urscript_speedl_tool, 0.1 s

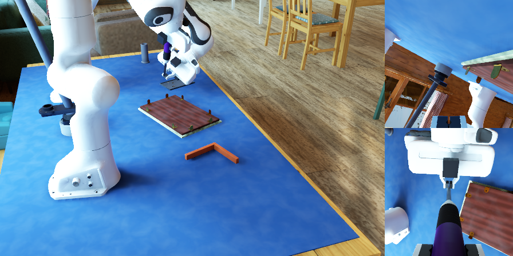R -108 480 1564, -16 87 47, 73 42 -54, 31. L -131 655 1670, -72 45 -53, 69 44 -57, 2. Camera 758, -1 49 87, 100 2 0

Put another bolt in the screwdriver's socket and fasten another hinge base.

speedl(in_tool([0.000, 0.000, 0.000, 0.00, 0.00, 0.00]), a=5) # right
rq_move(254) # right
speedl(in_tool([0.000, 0.000, 0.000, 0.00, 0.00, 0.00]), a=5) # left
rq_move(224) # left
